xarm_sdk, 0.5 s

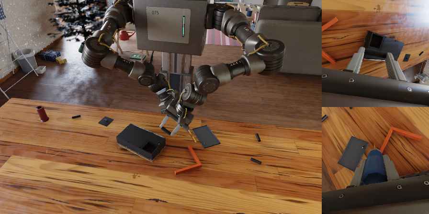R 403 133 160, 22 61 -77, 94 -34 0, 34. L 538 102 213, 10 -47 -88, -17 -88 45, 47. Base. Camera 1225 274 892, -75 -22 -62, -27 96 -2
right.set_servo_cartesian([403.3, 133.4, 160.2, -179.9, -40.0, 70.1])
right.set_gripper_position(264)
left.set_servo_cartesian([538.1, 102.0, 213.5, 152.9, -9.4, -6.1])
left.set_gripper_position(365)
base.move(0.0, 0.0, 0.0)

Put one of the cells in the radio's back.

right.set_servo_cartesian([402.7, 133.3, 161.3, -179.9, -40.2, 70.1])
right.set_gripper_position(0)
left.set_servo_cartesian([532.1, 21.8, 127.3, 178.9, -0.5, -16.0])
left.set_gripper_position(290)
